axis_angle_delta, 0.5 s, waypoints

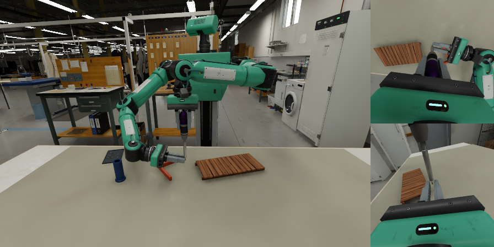R 679 -35 127, -9 98 -16, 100 10 -1, 10. L 679 -22 272, 0 0 -100, 10 -100 0, 29. Base. Camera 1316 118 515, -92 -20 -33, -19 98 -4

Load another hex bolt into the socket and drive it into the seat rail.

right position: 0.3 -4.7 0.8; rotation: -0.70 -0.70 0.16 0.6
left position: -0.3 0.5 0.8; rotation: 0.00 0.27 0.96 0.4; gripper: 0.0
base: 0.0 0.1 0.0
